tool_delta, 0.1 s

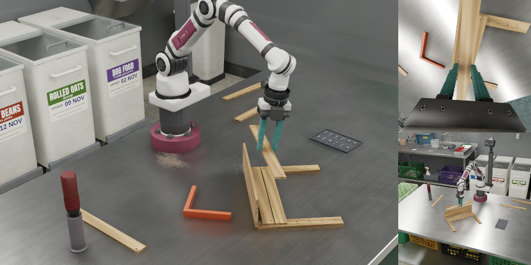R 166 784 1443, -13 99 -1, 98 13 14, 30. Camera 952, -1 45 89, 100 3 0

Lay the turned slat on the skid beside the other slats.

R491544517500500508495
